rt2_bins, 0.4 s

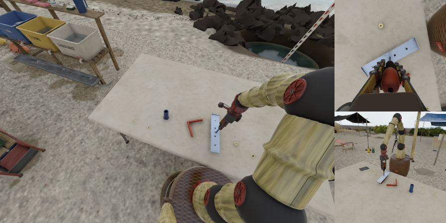R 466 -104 174, -1 2 -100, -87 49 2, 31. Base. Camera 44 202 942, 52 8 -85, 16 -99 0

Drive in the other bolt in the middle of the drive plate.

0 128 128 126 128 128 128 225 128 128 128
